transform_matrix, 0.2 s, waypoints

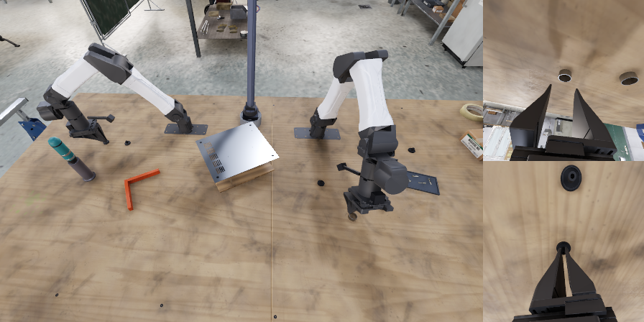R 164 -646 20, 3 2 -100, 96 29 3, 7. L 451 367 47, 46 8 -89, -18 98 -1, 42. Camera 806 51 719, -62 -8 -78, -8 100 -4
right matrix: -0.289 0.957 0.029 0.164 0.957 0.289 0.019 -0.646 0.010 0.033 -0.999 0.020; gripper: 0.007
left matrix: -0.872 -0.177 0.456 0.451 -0.160 0.984 0.077 0.367 -0.462 -0.006 -0.887 0.047; gripper: 0.042

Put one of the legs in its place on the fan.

right matrix: -0.290 0.957 0.031 0.164 0.957 0.289 0.018 -0.646 0.008 0.035 -0.999 0.020; gripper: 0.003
left matrix: -0.872 -0.177 0.457 0.453 -0.159 0.984 0.077 0.367 -0.463 -0.005 -0.886 0.041
